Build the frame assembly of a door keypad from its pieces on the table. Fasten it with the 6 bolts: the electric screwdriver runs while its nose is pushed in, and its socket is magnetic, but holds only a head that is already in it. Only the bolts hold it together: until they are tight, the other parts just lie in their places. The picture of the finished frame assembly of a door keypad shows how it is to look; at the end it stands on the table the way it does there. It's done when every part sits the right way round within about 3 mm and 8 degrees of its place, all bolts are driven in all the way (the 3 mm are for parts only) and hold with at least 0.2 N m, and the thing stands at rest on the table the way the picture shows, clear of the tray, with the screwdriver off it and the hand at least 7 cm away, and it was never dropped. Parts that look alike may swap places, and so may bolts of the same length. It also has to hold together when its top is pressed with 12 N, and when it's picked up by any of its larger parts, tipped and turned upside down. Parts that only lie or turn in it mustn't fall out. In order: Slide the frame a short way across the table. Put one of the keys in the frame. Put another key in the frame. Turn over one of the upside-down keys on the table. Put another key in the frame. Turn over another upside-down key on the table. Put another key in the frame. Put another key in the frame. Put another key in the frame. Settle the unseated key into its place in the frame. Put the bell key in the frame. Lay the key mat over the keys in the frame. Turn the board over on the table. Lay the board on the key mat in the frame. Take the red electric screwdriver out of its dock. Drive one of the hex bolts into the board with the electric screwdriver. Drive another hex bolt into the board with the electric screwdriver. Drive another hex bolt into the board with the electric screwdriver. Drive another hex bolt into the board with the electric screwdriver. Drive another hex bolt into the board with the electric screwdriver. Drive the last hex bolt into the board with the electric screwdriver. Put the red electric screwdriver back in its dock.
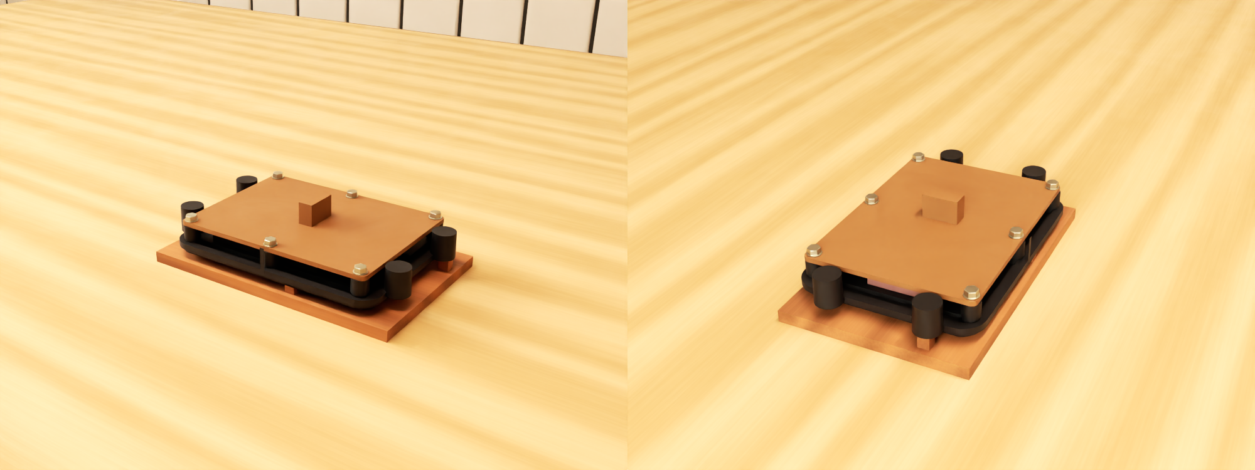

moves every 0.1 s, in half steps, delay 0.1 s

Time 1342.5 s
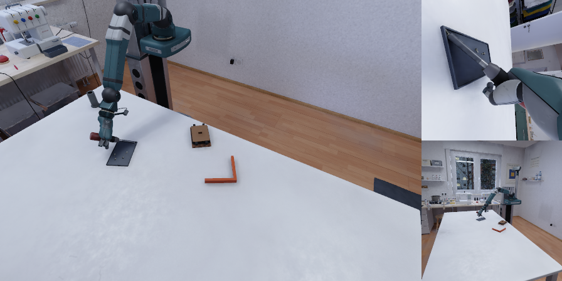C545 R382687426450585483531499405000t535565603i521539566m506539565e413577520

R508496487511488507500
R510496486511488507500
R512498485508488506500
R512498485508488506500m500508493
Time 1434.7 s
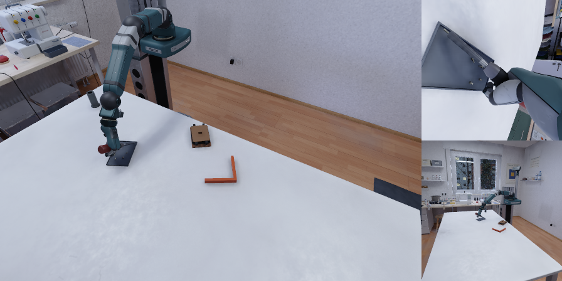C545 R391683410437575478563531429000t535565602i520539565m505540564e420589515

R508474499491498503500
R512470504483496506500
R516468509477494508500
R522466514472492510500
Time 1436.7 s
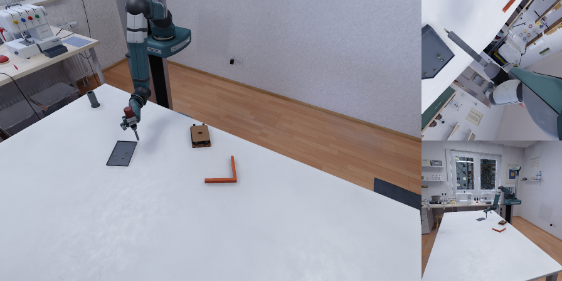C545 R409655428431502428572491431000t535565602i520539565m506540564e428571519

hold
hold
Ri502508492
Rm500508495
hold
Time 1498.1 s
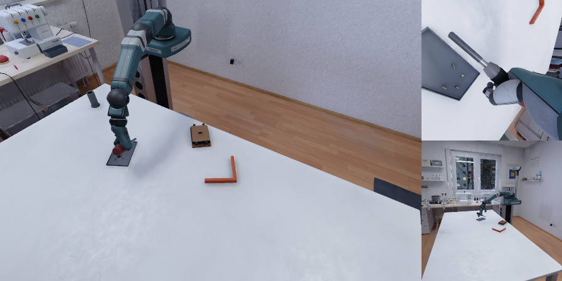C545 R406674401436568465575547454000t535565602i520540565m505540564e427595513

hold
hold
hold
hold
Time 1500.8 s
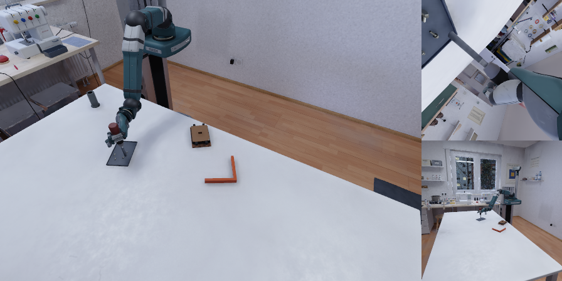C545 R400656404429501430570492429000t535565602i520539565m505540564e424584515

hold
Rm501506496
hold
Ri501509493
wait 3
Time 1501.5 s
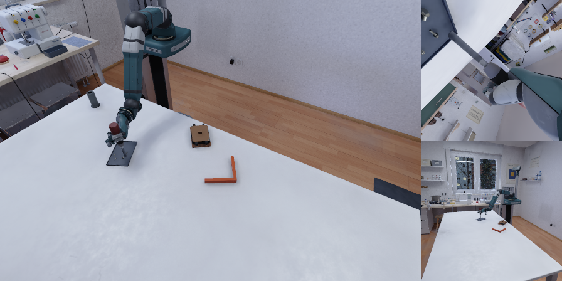C545 R400656405429500430570492429000t535565602i520540565m505540564e424585515

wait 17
Ri502509493
hold
hold
hold
hold
hold
R497506503i501509493
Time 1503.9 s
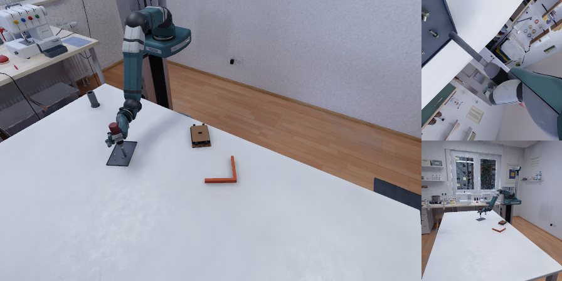C545 R400656405429500430570492429000t535565602i521540565m506540564e424585515

R495512504
R495514504
R496510501500500500500
R494504500
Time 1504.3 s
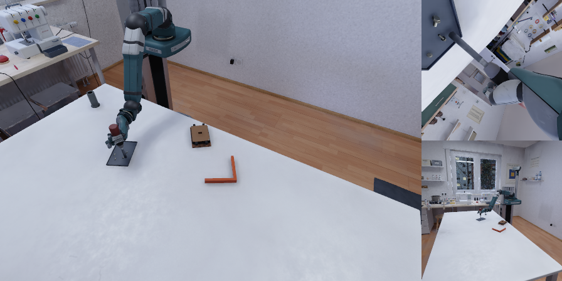C545 R399659405429500430570492429000t535565602i521540565m506540564e424586515

R489500500502502499500i500509492
R489498500
R489498500
R489500500499502498500
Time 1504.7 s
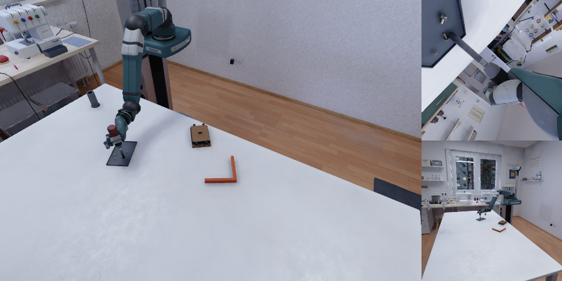C545 R397659405428500431569492428000t535565602i520540565m505540564e423587515

R489500500
R494498500
Ri502509493
hold
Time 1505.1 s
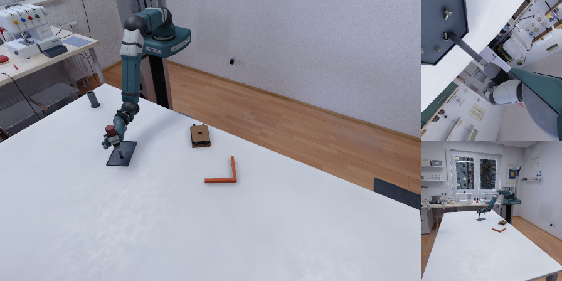C545 R395659405427500431568491428000t535565602i520540565m505540564e422588515

R500496500
R500490500
R502486499m500505496
R504486501
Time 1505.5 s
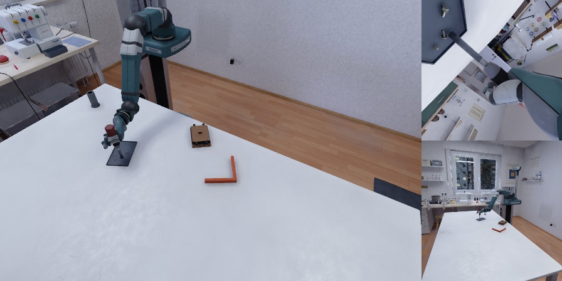C545 R395658405427500431568491428000t535565602i520540565m505540564e422587515

R508488504
R508490504
R506492504502500499500
R503496503
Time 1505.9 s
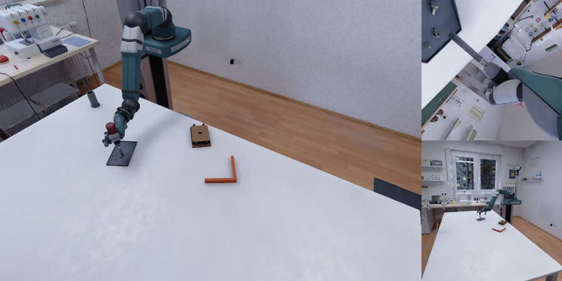C545 R397656405428500431569492428000t535565602i520540565m505540564e423585516

R503498501
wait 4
Ri501509493m500505497
hold
hold
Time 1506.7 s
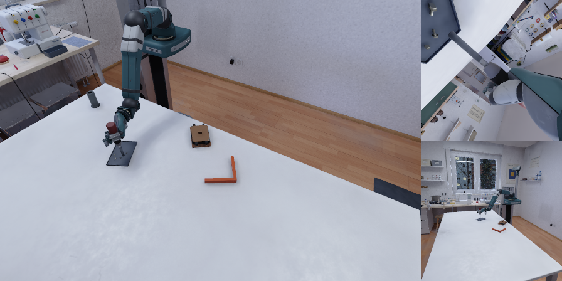C545 R397656405428500431569492428000t535565602i520540565m505540564e423584516

hold
hold
hold
hold
hold
hold
Rm501505496
hold
hold
Rm500505496
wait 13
R494500500
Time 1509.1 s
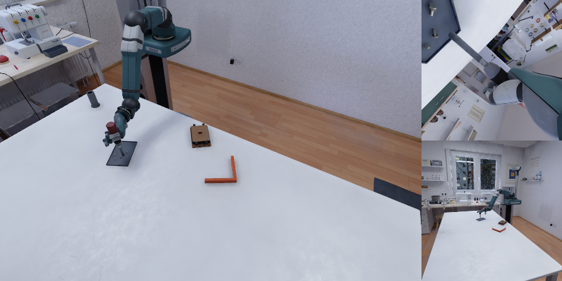C545 R397656405428500431569492428000t535565602i520540565m506540564e423584516

R484504501500502500500
R479508501500504500500
R483508500m499505496
R491508503
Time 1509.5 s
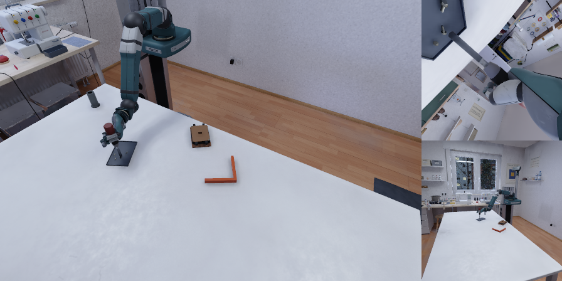C545 R394657405427499432568492427000t535565602i520540565m506540564e422585516

R498506507
R502502512
R504500518
R505500521m501505496
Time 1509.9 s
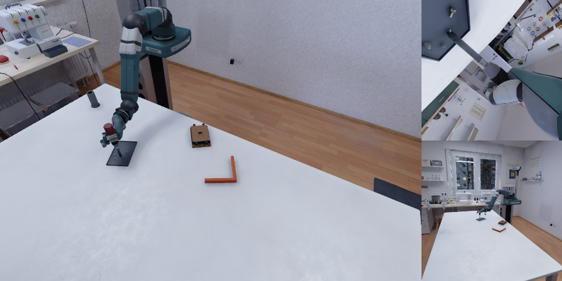C545 R393659407426500432568492427000t535565602i520540565m505540564e422586516

R504498524
R505498526
R505500528
R506500530
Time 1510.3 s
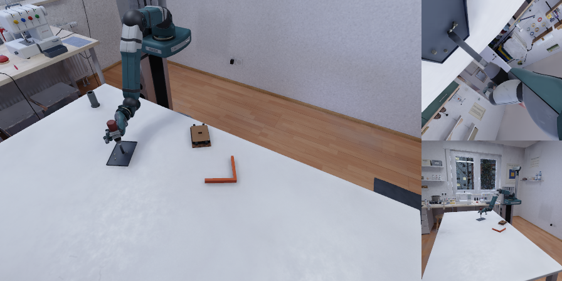C545 R395659413427500432568492427000t535565602i520540565m505540564e422583516

R508498529
R512498528
R513498525500498500500
R514500523
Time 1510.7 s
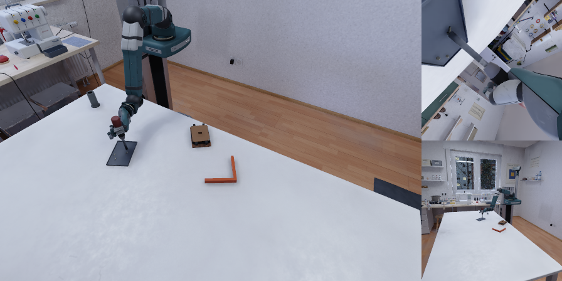C545 R397659419427499431568492427000t535565602i520540565m505540564e423579517

R514500523
R516498522501498497500
R517500524
R517500524500498500500
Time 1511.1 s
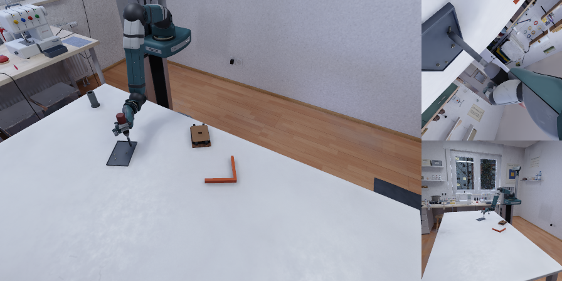C545 R401659424428500430569492428000t535565602i520540565m505540564e424577517

R515498520i501508492
R512498515
R505498509m500504496
hold
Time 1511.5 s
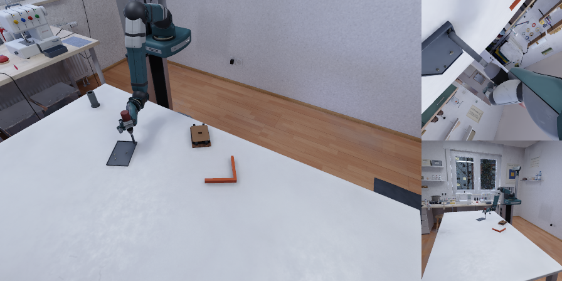C545 R404659428429500429570492429000t535565602i520539565m505540564e425575518

R498494501
R498492501i501509493
R498490501
R502490499m500505497
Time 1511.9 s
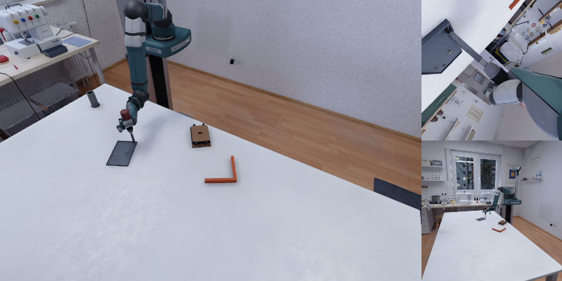C545 R404658428429499429570492429000t535565602i520539565m505540563e425574518

R509490497502498499500
R516492497
R516494497499498498500
R511496496499498498500
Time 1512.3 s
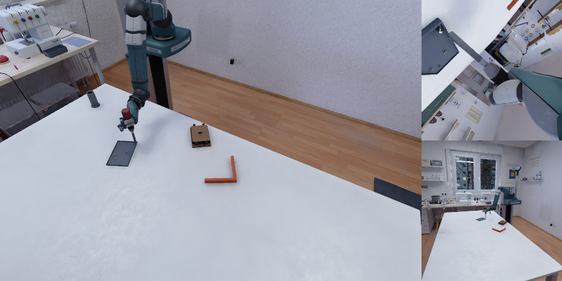C545 R406656427430500429571492430000t535565602i520540565m505540564e426573519

R508498497
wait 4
Rm501505496
hold
hold
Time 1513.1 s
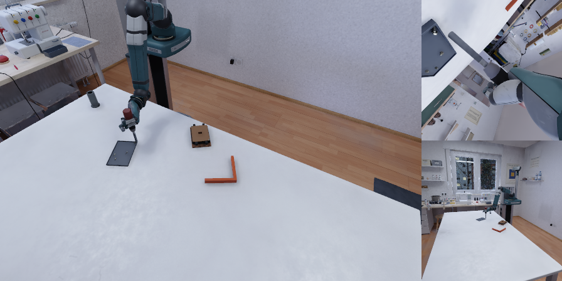C545 R407656426431500428572492431000t535565602i520540565m505540564e427573519

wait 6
Rm500505496
hold
hold
hold
Rm500505497
hold
hold
Ri502509493
hold
hold
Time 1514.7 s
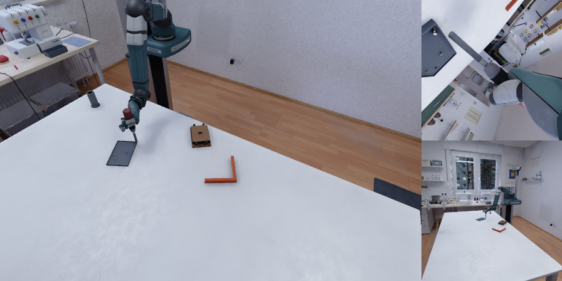C545 R407656426431500428572492431000t535565602i521540565m505540564e427573519

hold
Ri501509493
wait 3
R494502494507500495500
R484506484516502490500m499505496
R477512476522504484500
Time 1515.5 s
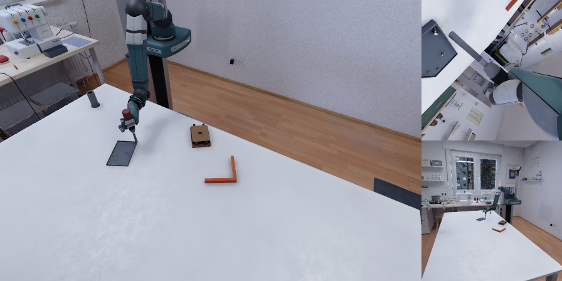C545 R406657425430503428571493430000t535565602i521540565m505540564e427572519

R472518474527506480500
R472520474531506479500i501509493
R472520474531506479500
R472522476531508479500m501504496
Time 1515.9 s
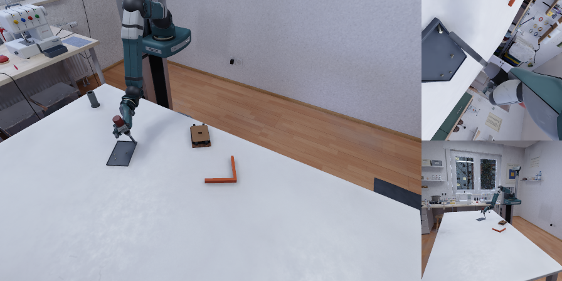C545 R400662420429527434568498426000t535565602i520540565m505540564e424570520

R472526480530510477500
R473526484530510477500i501509493
R476526485531510479500
R476526487531512479500
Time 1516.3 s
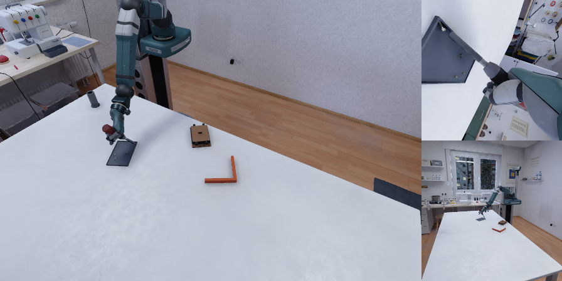C545 R393669416431551448562505422000t535565602i520540565m505540564e421570520

R476530491528512477500
R477530495529514479500
R479530495529514479500
R482526498524512483500
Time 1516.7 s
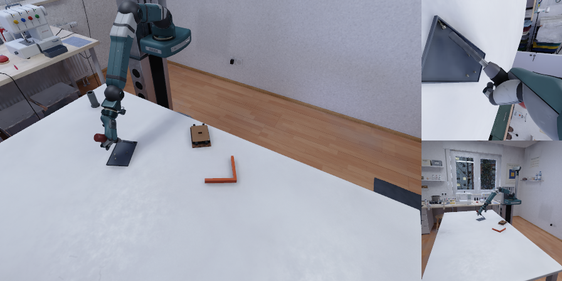C545 R387677415436570468556513418000t535565602i520540565m505540564e418575519

R487522500521510486500
R496520501513506489500
R506518504506504494500
R508512504
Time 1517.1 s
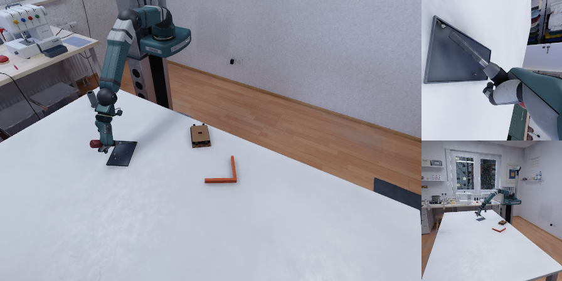C545 R384683416441579482551520416000t535565602i520540565m505540564e416583517

hold
R504498501
hold
Rm500505496
